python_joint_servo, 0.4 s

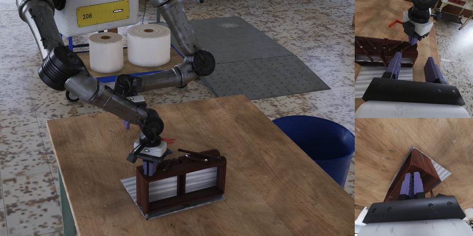R joints 72 15 -120 78 77 -54 -51, 499 -72 183, 1 0 -100, -84 -55 0, 6. L joints 28 22 -96 115 -43 -81 -93, 341 -25 274, 90 -26 -36, -27 -96 0, 54. Torso joints 584. Base. Camera 1778 -905 1174, -71 52 -46, 58 81 2
right.servo_j([1.260, 0.265, -2.089, 1.358, 1.343, -0.943, -0.897])
right.gripper.move(0.006)
left.servo_j([0.495, 0.382, -1.675, 2.006, -0.746, -1.409, -1.631])
left.gripper.move(0.054)
torso.move(0.584)
base.move(0.000, 0.000, 0.000)

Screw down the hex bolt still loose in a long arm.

right.servo_j([1.220, 0.288, -2.008, 1.359, 1.308, -0.996, 0.045])
right.gripper.move(0.000)
left.servo_j([0.497, 0.384, -1.674, 2.014, -0.742, -1.412, -1.636])
torso.move(0.581)
